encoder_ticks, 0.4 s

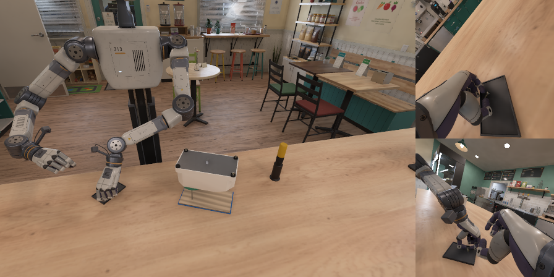R joints -1 52 -16 94 134 -46 -70, 476 -243 144, 13 69 -71, 64 49 59, 12, tips 17 28 107, 17 66 108, 6 43 74, -10 40 66, -21 39 60. L joints 53 1 -94 70 21 -53 64, 521 -143 2, 0 1 -100, -89 45 0, 5, tips 18 -32 106, 18 -62 107, 6 -43 74, -10 -40 66, -21 -39 59. Torso joints 760. Base. Camera 1192 96 687, -81 22 -55, 25 97 2
2041,2640,1871,3112,3571,1522,1250,12,17,28,107,17,66,108,6,43,74,-10,40,66,-21,39,60,2650,2054,977,2839,2291,1442,2775,5,18,-32,106,18,-62,107,6,-43,74,-10,-40,66,-21,-39,59,760,0,0,2048

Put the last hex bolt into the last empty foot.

2042,2639,1871,3110,3571,1521,1250,12,17,28,107,17,66,108,6,43,74,-10,40,66,-21,39,60,2644,2049,976,2825,2286,1451,2774,5,18,-32,106,18,-62,107,6,-43,74,-10,-40,66,-21,-39,59,760,0,0,2048
